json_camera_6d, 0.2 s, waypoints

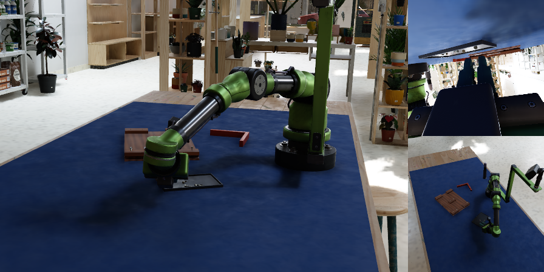R -79 93 1293, 3 29 96, -100 -3 4, 10. Camera 434, 2 -97 -23
{"arm": {"position": [-0.079, 0.093, 1.293], "rotation": [-0.045, 0.957, -0.288, -0.999, -0.035, 0.042], "gripper": 0.010}}

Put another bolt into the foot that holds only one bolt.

{"arm": {"position": [-0.079, 0.094, 1.302], "rotation": [-0.044, 0.957, -0.287, -0.999, -0.033, 0.042], "gripper": 0.010}}
